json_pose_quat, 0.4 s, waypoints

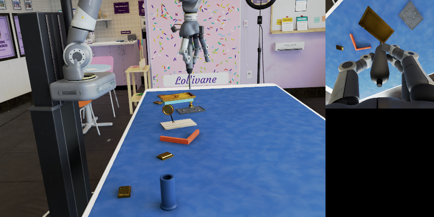R 539 152 318, -3 1 -100, 41 91 -1, 22, tips 0 -22 175, 30 12 177, 0 23 176, -30 95 176. Base. Camera 780 -1210 504, -26 92 -28, 96 26 -6
{"arm": {"position": [0.539, 0.152, 0.318], "rotation": [0.015, -0.209, -0.978, -0.001], "gripper": 0.022, "thumb": [0.000, -0.022, 0.175], "index": [0.030, 0.012, 0.177], "middle": [0.000, 0.023, 0.176], "ring": [-0.030, 0.095, 0.176]}, "base": [0.000, 0.000, 0.000]}

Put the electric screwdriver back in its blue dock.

{"arm": {"position": [0.550, 0.004, 0.307], "rotation": [0.017, -0.210, -0.978, -0.001], "gripper": 0.007, "thumb": [0.000, -0.005, 0.168], "index": [0.030, 0.000, 0.171], "middle": [0.000, 0.006, 0.169]}}
